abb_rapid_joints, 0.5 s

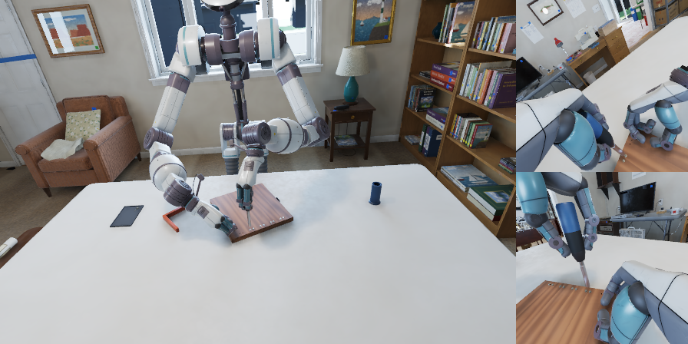R joints 39 25 -43 76 80 -51 -4, 672 5 31, -32 55 -77, 86 50 0, 0, tips 24 43 134, 27 73 135, 9 54 92. L joints 36 23 -34 104 19 -79 29, 690 79 154, 0 -2 -100, -98 18 -1, 21, tips 21 -37 153, 34 -81 155, 10 -76 154. Torso joints 562. Base. Camera 1546 199 760, -87 -7 -49, -4 100 -9
T_ROB_R: MoveAbsJ [39.0,24.6,-42.7,75.7,79.6,-50.5,-3.5], vmax, fine, tool0;
T_ROB_R: g_MoveTo 0.0;
T_ROB_R: Set_thumb [23.7,43.4,133.7];
T_ROB_R: Set_index [27.2,73.2,135.4];
T_ROB_R: Set_middle [9.0,54.2,92.4];
T_ROB_L: MoveAbsJ [36.2,23.2,-34.5,104.0,19.2,-78.9,29.0], vmax, fine, tool0;
T_ROB_L: g_MoveTo 20.7;
T_ROB_L: Set_thumb [21.1,-37.3,153.0];
T_ROB_L: Set_index [33.6,-80.6,154.5];
T_ROB_L: Set_middle [9.5,-76.2,153.8];
Set_torso [562.4];
Set_base [0.0,0.0,0.0];

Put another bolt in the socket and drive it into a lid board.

T_ROB_R: MoveAbsJ [39.0,24.6,-42.7,75.6,79.6,-50.5,-3.6], vmax, fine, tool0;
T_ROB_R: Set_thumb [24.3,43.4,132.9];
T_ROB_R: Set_index [27.2,73.3,135.3];
T_ROB_R: Set_middle [9.0,54.2,92.5];
T_ROB_L: g_MoveTo 5.7;
T_ROB_L: Set_thumb [26.1,-69.5,140.9];
T_ROB_L: Set_index [30.0,-57.0,146.7];
T_ROB_L: Set_middle [9.3,-68.0,150.7];
